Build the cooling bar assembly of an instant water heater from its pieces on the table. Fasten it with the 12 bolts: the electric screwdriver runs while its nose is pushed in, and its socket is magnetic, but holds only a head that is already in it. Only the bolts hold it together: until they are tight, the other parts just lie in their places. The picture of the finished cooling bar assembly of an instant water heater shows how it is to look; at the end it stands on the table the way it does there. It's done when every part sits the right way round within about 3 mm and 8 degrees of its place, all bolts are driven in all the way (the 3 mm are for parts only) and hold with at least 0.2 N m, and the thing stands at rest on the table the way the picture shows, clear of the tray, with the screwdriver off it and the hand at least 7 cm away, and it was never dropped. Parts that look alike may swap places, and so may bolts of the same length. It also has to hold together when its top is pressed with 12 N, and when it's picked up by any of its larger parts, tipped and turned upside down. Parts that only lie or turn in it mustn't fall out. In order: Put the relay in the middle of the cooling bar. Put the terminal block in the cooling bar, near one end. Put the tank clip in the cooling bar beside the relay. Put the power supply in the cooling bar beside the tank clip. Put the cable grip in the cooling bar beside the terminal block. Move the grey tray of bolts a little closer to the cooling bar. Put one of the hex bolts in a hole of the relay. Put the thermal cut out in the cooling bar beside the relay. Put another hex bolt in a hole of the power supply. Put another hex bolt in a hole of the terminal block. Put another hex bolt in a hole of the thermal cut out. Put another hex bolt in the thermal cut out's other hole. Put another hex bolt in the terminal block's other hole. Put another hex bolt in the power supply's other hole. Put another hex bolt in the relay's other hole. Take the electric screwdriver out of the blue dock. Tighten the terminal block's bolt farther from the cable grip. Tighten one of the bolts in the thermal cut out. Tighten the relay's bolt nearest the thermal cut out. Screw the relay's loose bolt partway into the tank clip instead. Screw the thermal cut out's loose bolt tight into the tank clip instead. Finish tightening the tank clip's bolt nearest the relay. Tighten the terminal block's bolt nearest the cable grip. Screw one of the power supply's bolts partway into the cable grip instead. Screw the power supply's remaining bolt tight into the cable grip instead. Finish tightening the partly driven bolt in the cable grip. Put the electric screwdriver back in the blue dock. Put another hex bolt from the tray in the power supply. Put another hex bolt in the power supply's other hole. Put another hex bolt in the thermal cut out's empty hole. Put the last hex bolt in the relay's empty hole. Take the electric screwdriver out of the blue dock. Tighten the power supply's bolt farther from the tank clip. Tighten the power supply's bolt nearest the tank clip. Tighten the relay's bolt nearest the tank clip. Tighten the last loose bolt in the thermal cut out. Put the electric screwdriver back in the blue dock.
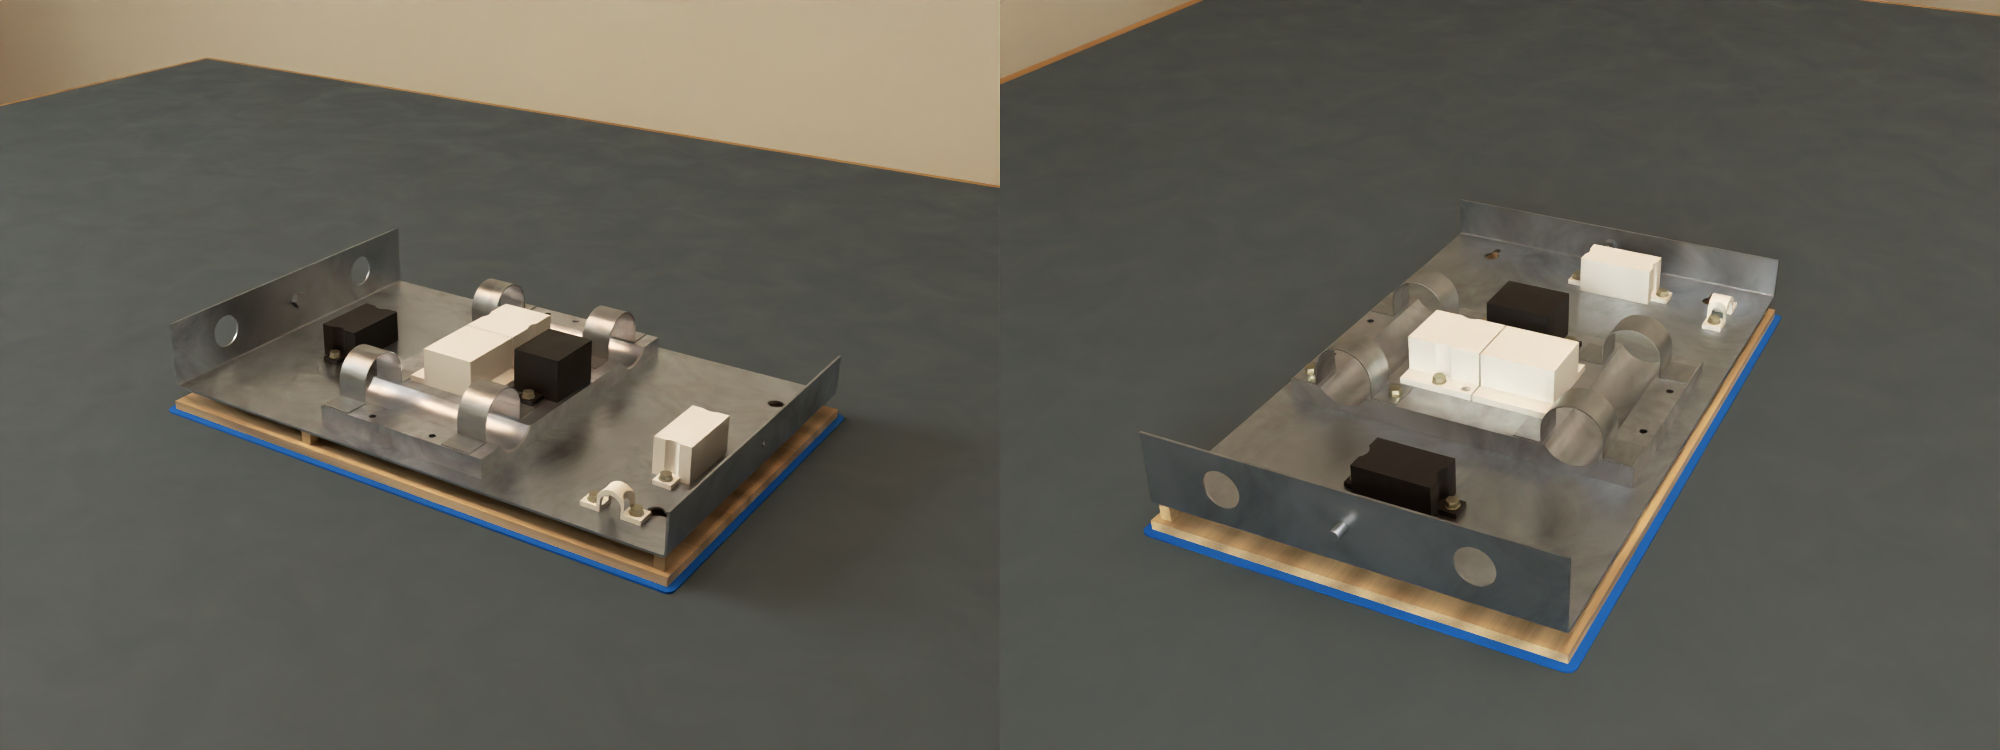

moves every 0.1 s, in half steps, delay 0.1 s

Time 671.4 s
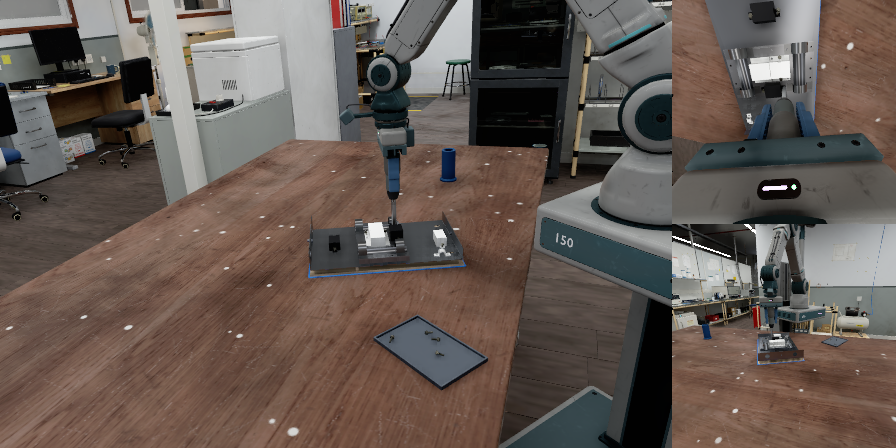C524 R522594500500600500499500600034e573471470

R500506498
R500508500
R500508500
R500508500
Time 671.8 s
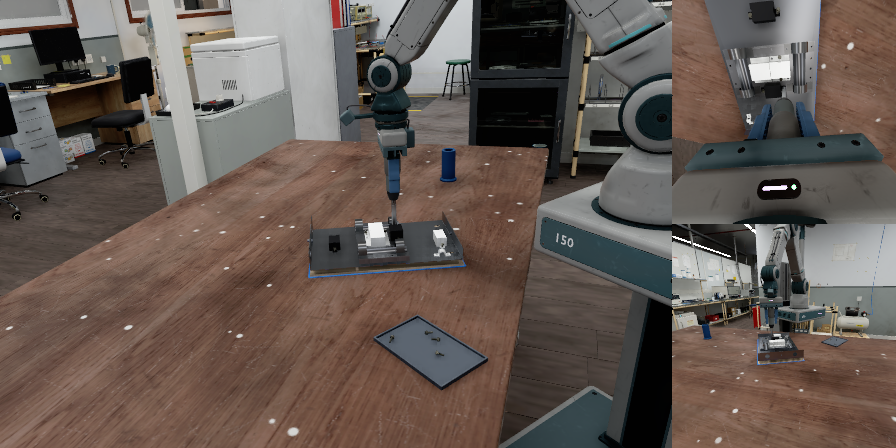C524 R522595500500600500499500600034e573471470

hold
hold
hold
hold
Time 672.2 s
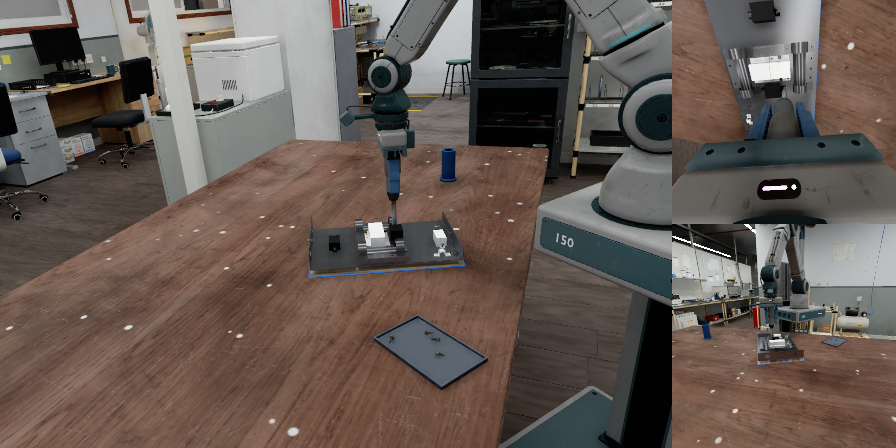C524 R522595500500600500499500600034e572471470

hold
hold
R500506500
hold
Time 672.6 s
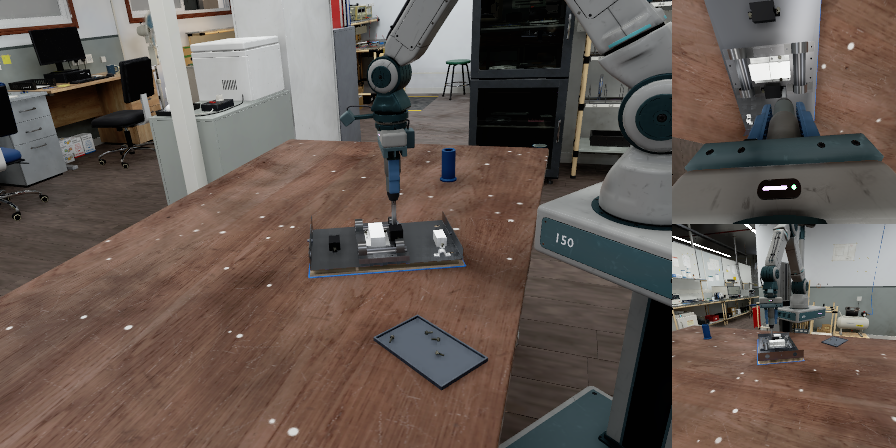C524 R522595500500600500499500600034e572471470

hold
R500506500
hold
R500508500
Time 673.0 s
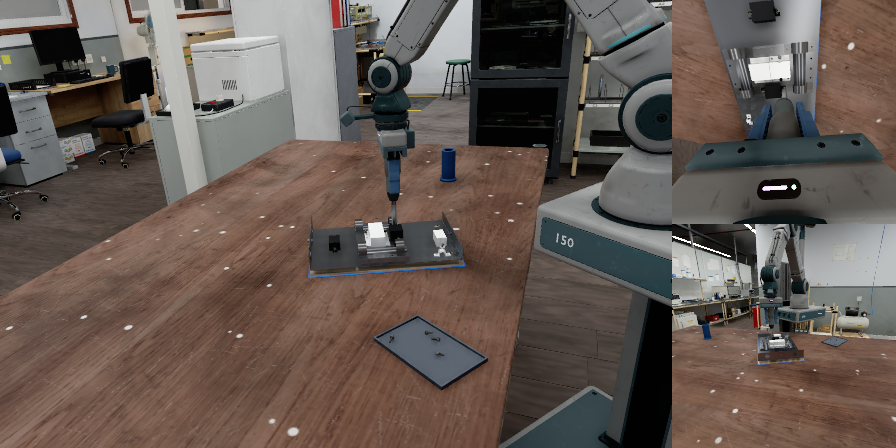C524 R522595500500600500499500600034e572471470

hold
hold
hold
hold
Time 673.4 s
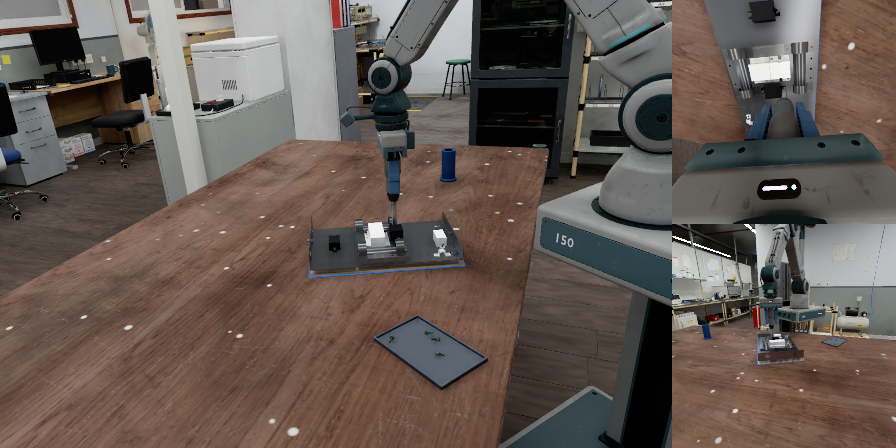C524 R522595500500600500499500600034e572471470

hold
hold
hold
R502508500
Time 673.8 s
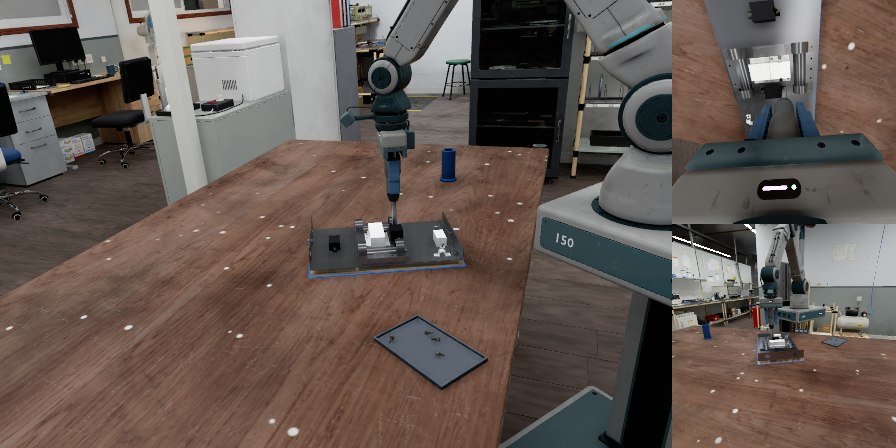C524 R522595500500600500499500600034e572471470

hold
R500506500
hold
hold
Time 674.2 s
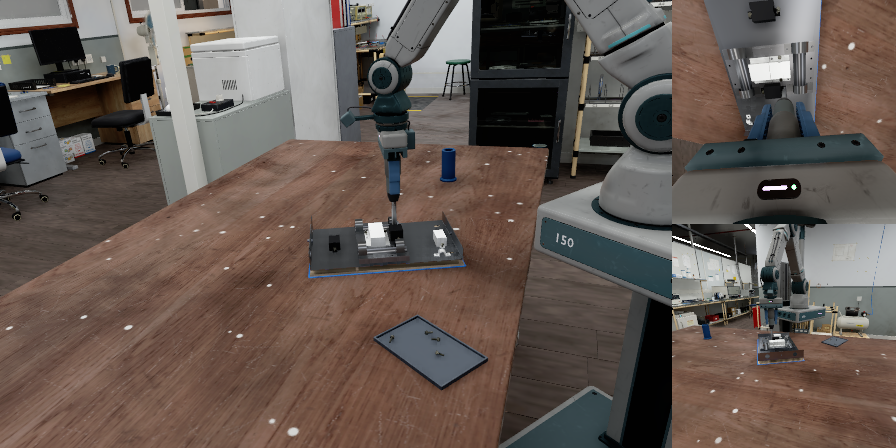C524 R522595500500600500499500600034e572471470

hold
hold
hold
R500506500
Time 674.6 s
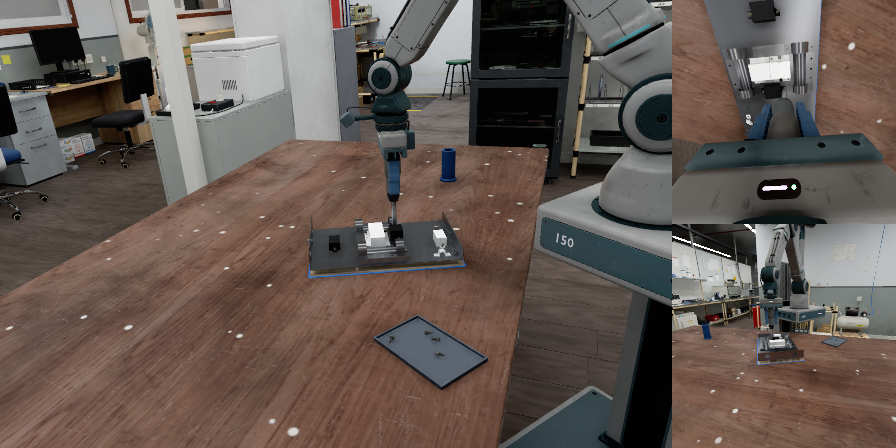C524 R522595500500600500499500600034e572471470

hold
hold
R500506500
hold
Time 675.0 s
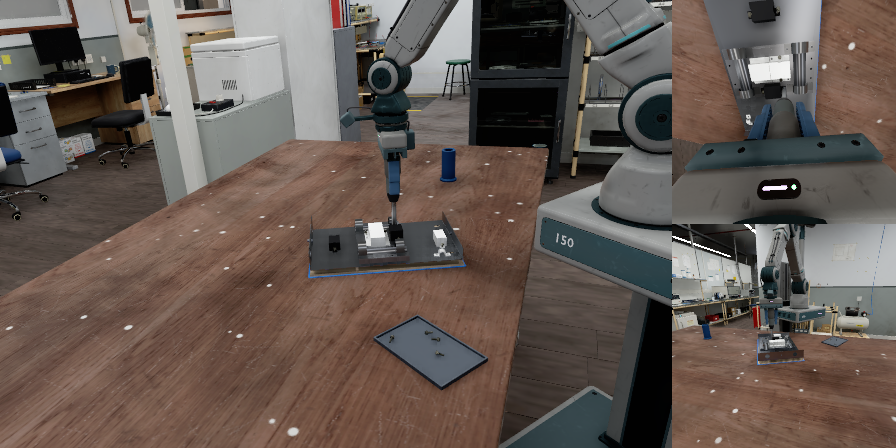C524 R522596500500600500499500600034e572471470

hold
hold
R500506500
hold
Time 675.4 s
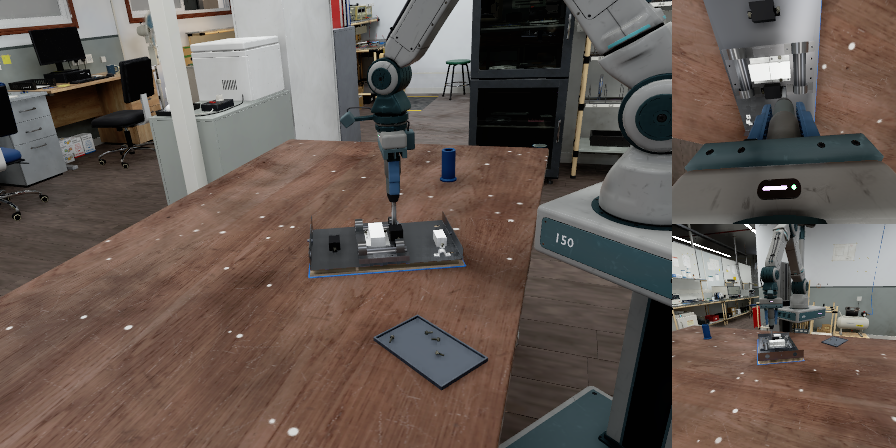C524 R522596500500600500499500600034e572471470

hold
hold
hold
hold
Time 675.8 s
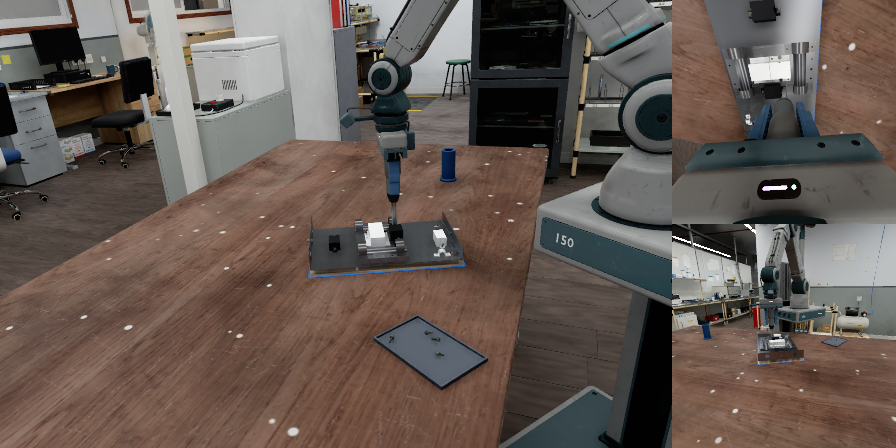C524 R522596500500600500498500600034e572471470

hold
hold
hold
hold
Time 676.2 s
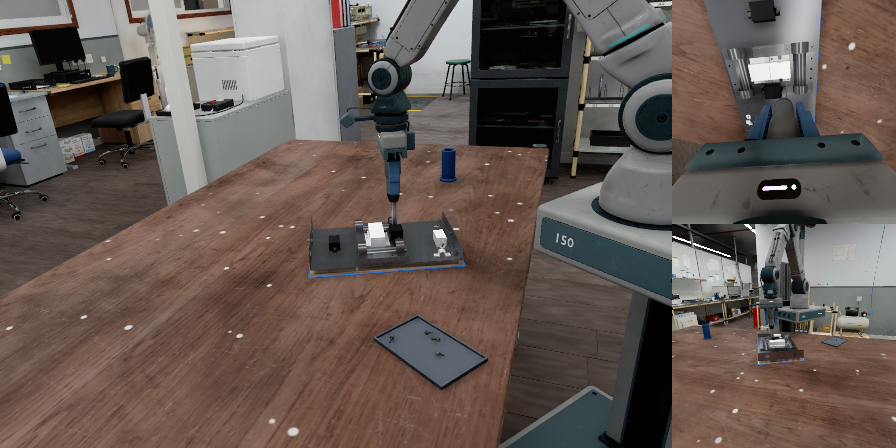C524 R522596500500600500499500600034e572471470

hold
hold
hold
hold
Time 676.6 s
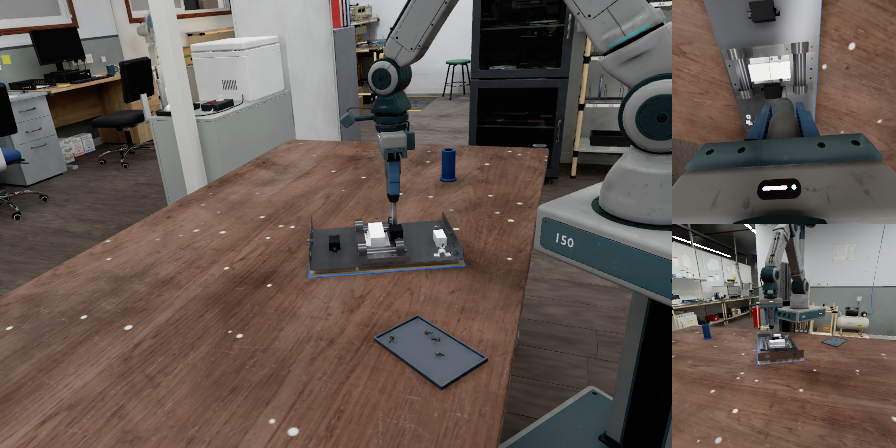C524 R522596500500600500499500600034e572471470

hold
hold
hold
hold
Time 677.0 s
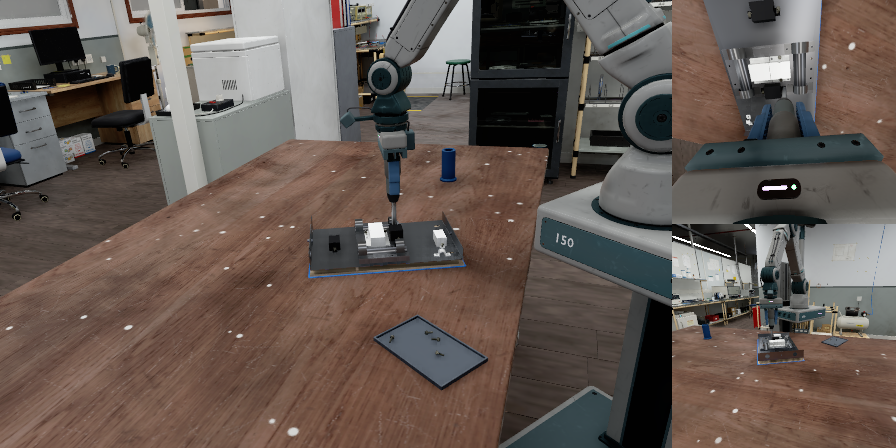C524 R522596500500600500499500600034e572471470

hold
hold
hold
hold
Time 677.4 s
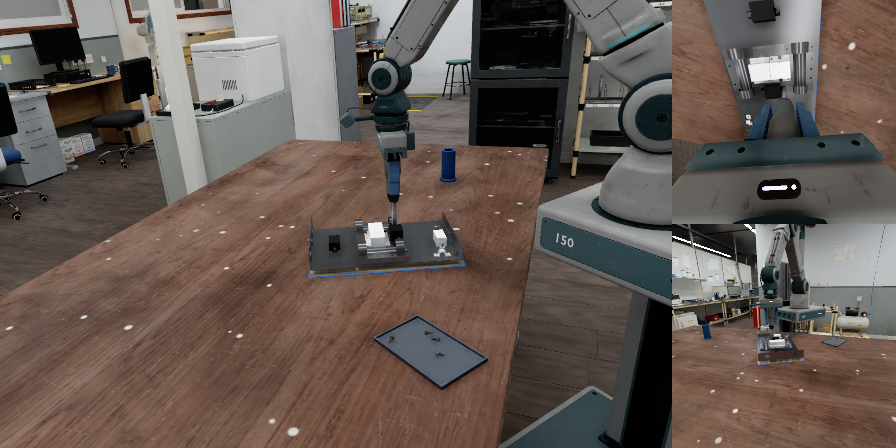C524 R522596500500600500499500600034e572471470

hold
hold
hold
hold
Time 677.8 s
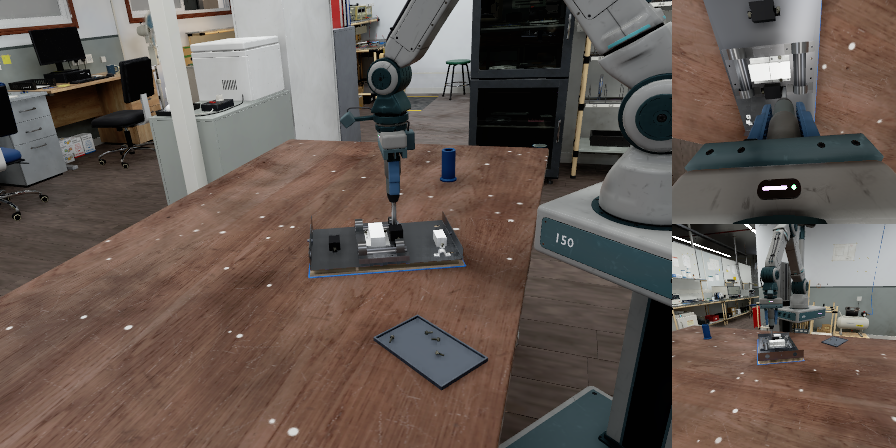C524 R522596500500600500499500600034e572471470

hold
hold
hold
hold
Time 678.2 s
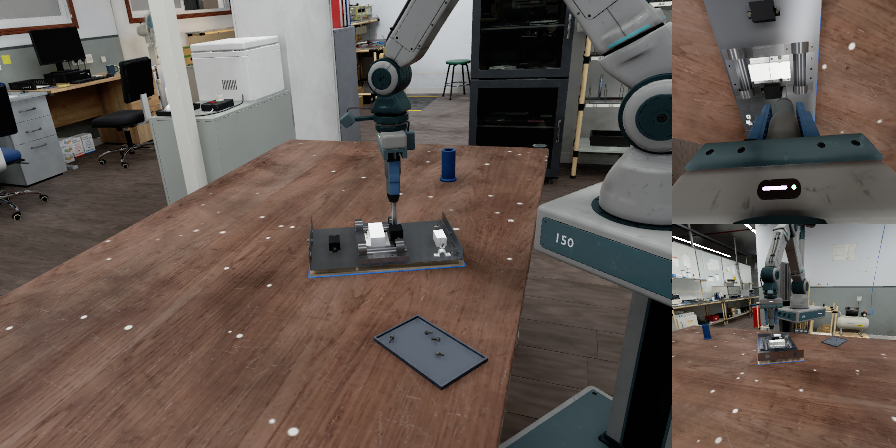C524 R522596500500600500499500600034e572471470

hold
hold
hold
hold
hold
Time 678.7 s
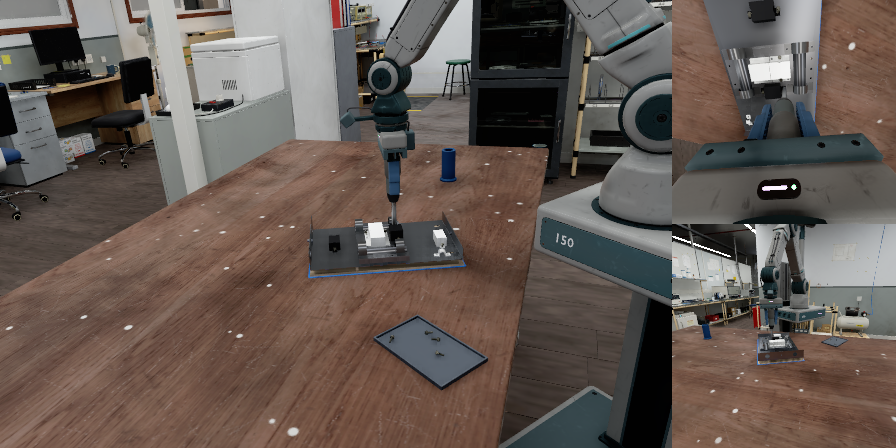C524 R522596500500600500499500600034e572471470

hold
hold
hold
hold
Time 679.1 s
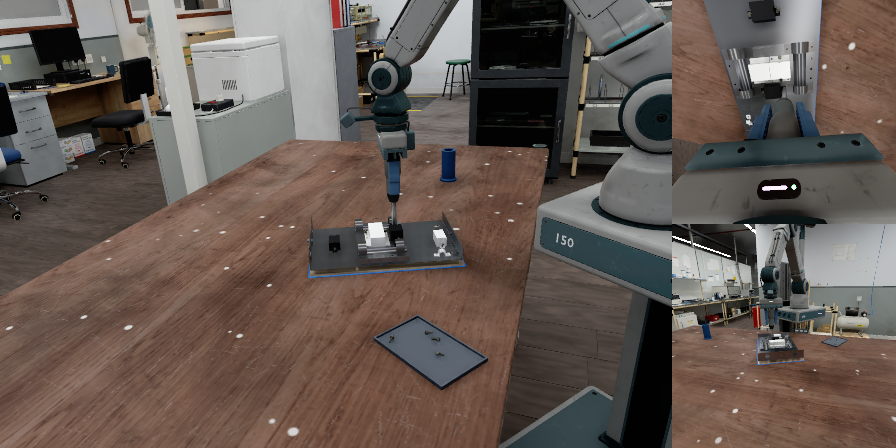C524 R522596500500600500499500600034e572471470

hold
hold
hold
hold
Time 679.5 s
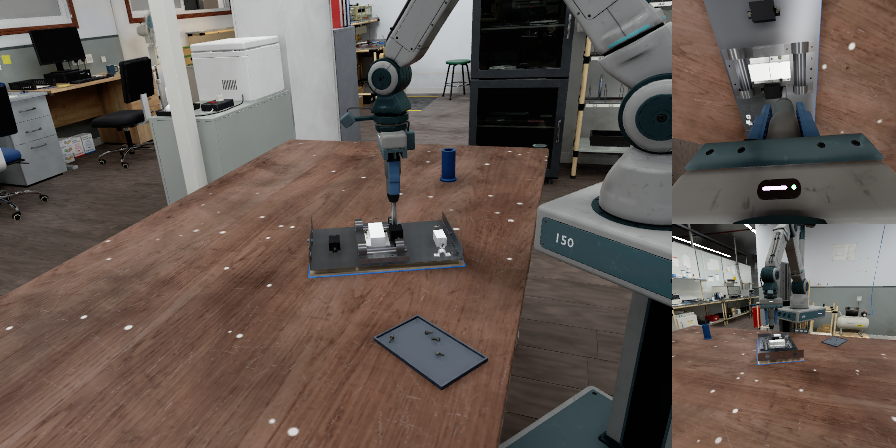C524 R522596500500600500499500600034e572471470

hold
hold
hold
hold
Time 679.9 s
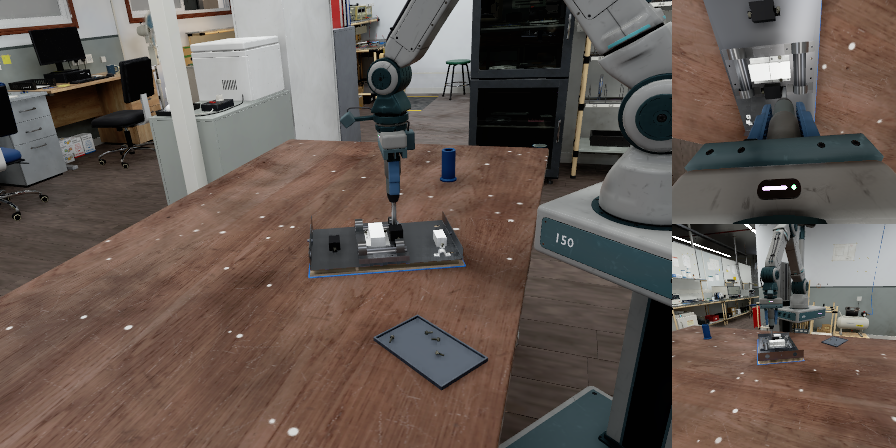C524 R522596500500600500499500600034e572471470

hold
hold
R500498500
R500482500
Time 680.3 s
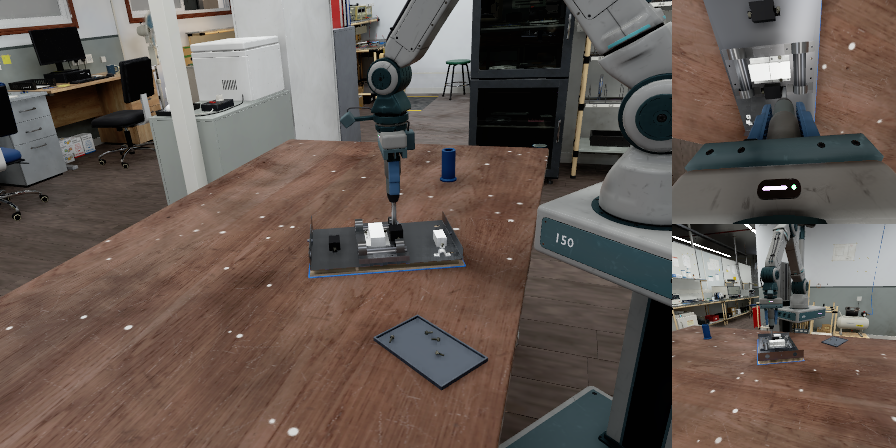C524 R522596500500600500499500600034e572471470

R500466502
R500450504
R492454500
R474472493
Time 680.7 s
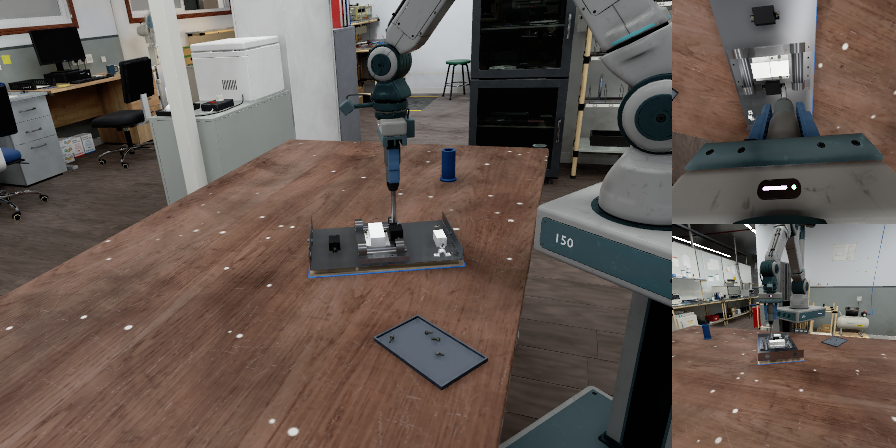C524 R522588501500600500499500600034e575469468

R465492490
R476506493
R488510497
hold
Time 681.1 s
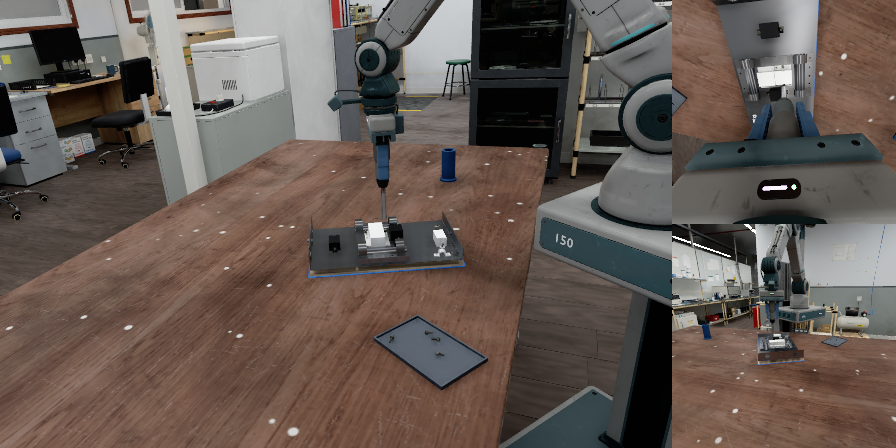C524 R516587499500600500499500600034e574469467

hold
hold
hold
hold
R500498500
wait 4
R502500498
R504504498504500500500
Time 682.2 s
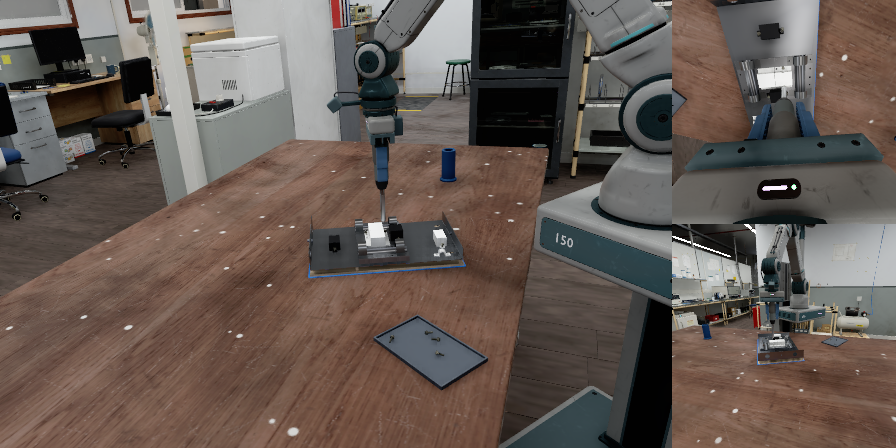C524 R516588499500600500499500600034e573470468

R504508496
R504508494504500502500
R504508496504500502500
R502508498
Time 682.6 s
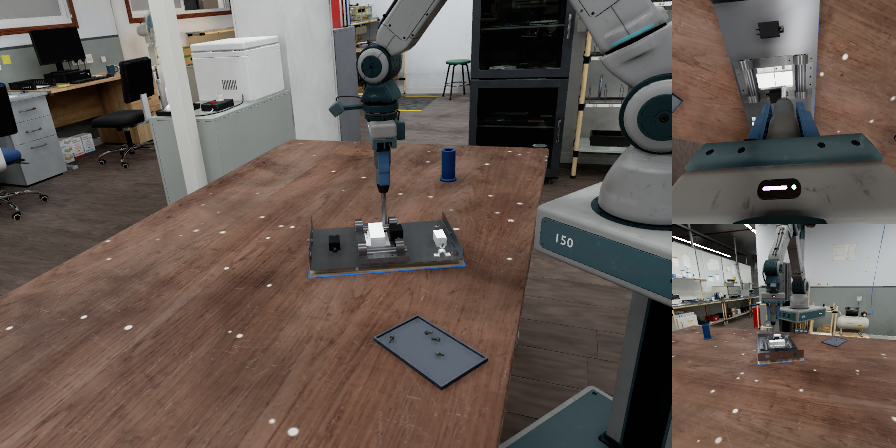C524 R517590498499600503499497600034e573470467

R500510500
R500512502
R500510500
R500510500
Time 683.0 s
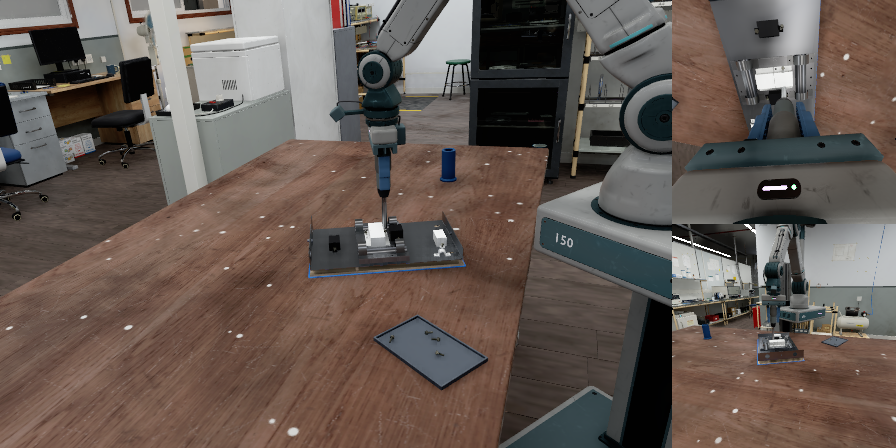C524 R517592498499600503499497600034e571470467

R500508500
R500508500
R500508500
R500510500
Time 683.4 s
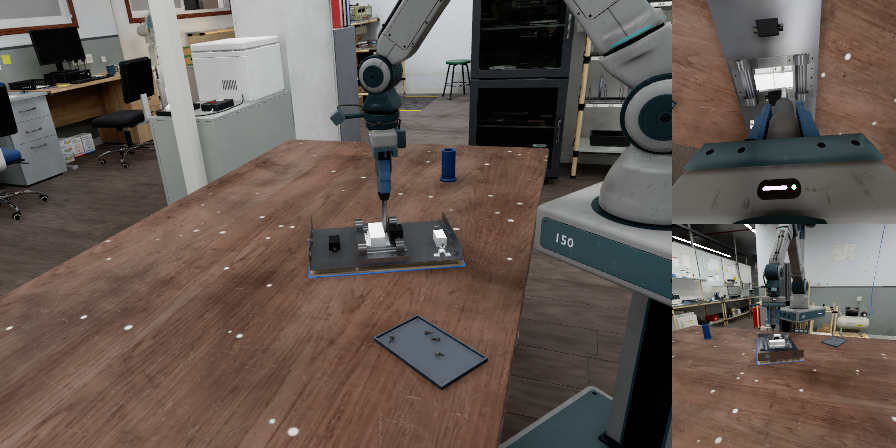C524 R517594498500600503499497600034e570471467

hold
hold
R500504500
hold
